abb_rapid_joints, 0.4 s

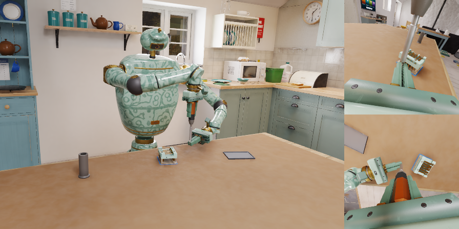R joints 95 2 -74 78 133 -133 105, 493 35 233, -3 -1 -100, 32 -95 0, 29. L joints 44 43 -65 98 140 -24 98, 492 44 79, 31 -93 -21, -95 -32 0, 3. Torso joints 275. Base. Camera 1618 -724 549, -84 49 -23, 49 87 4
T_ROB_R: MoveAbsJ [95.2,2.1,-74.0,78.4,132.5,-133.3,105.4], vmax, fine, tool0;
T_ROB_R: g_MoveTo 29.1;
T_ROB_L: MoveAbsJ [44.2,43.3,-65.3,98.4,139.7,-23.8,97.5], vmax, fine, tool0;
T_ROB_L: g_MoveTo 3.0;
Set_torso [274.8];
Set_base [0.0,0.0,0.0];

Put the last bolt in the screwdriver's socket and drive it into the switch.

T_ROB_R: MoveAbsJ [94.2,2.2,-74.2,78.6,131.3,-132.8,104.8], vmax, fine, tool0;
T_ROB_R: g_MoveTo 19.0;
T_ROB_L: g_MoveTo 3.9;
